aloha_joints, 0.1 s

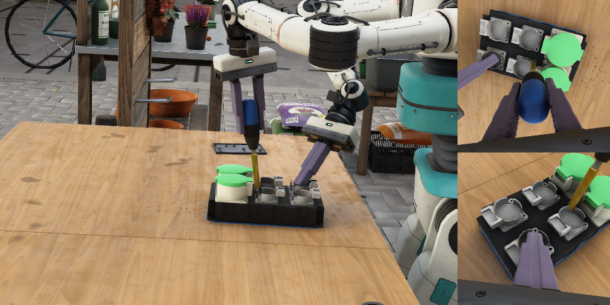R joints 83 6 -128 117 9 -54 -82, 349 117 827, 42 57 -71, 80 -60 0, 0. L joints 82 36 -79 90 93 -96 -7, 470 151 959, -14 -10 -99, 87 47 -17, 36. Torso joints 394. Base. Camera 337 1789 1363, 10 -96 -27, -99 -12 6
[1.427, 0.620, -1.381, 1.566, 1.626, -1.677, -0.128, 0.28, 1.442, 0.105, -2.234, 2.042, 0.160, -0.947, -1.425, 0.00, 0.394, 0.000, 0.000, 0.000]

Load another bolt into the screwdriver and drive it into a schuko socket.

[1.436, 0.625, -1.367, 1.551, 1.652, -1.694, -0.136, 0.21, 1.423, 0.090, -2.252, 2.008, 0.180, -0.928, -1.429, 0.00, 0.394, 0.000, 0.000, 0.000]
